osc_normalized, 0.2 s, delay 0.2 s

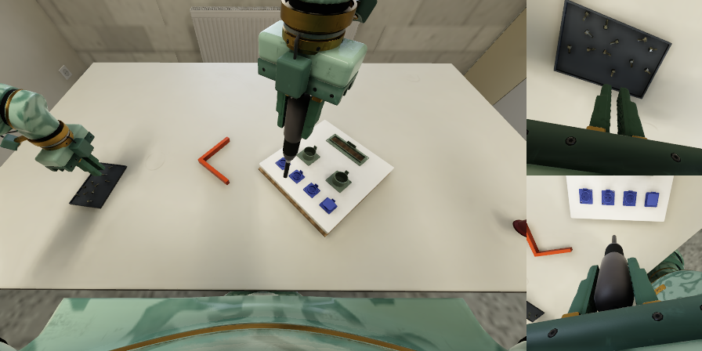R 402 -51 298, -1 0 -100, -57 -82 0, 34. L 471 470 65, 0 1 -100, 100 -2 0, 9. Base. Head 0 58. Camera 171 0 514, 53 0 -85, 0 -100 0

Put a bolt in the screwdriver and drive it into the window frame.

[-0.002, 0.001, 0.002, 0.000, 0.000, 0.000, 1.00, -0.007, -0.007, -0.039, 0.004, 0.001, 0.018, 0.82, 0.000, 0.000, 0.000, 0.000, 0.000]
